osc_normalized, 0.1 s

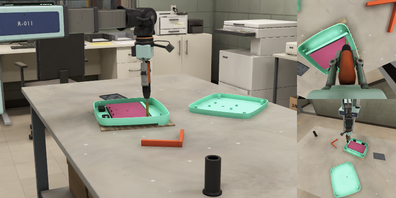R 679 181 170, 2 -1 -100, -58 -81 -1, 29. Base. Camera 56 -1239 473, 40 89 -23, 91 -41 -1

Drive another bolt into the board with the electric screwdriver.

[0.005, -0.004, 0.003, 0.000, 0.000, 0.000, 0.57, 0.000, 0.000, 0.000]
